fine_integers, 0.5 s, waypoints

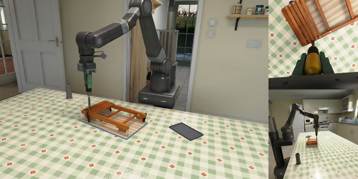R 579 -262 215, 0 0 -100, 58 81 0, 29. Base. Camera 1383 274 504, -90 -32 -31, -34 94 3
57857,-26153,21475,-9562,-29902,66,2926,0,0,0

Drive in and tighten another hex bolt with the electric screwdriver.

57902,-26122,20884,-9564,-29885,43,1927,0,-12,-1
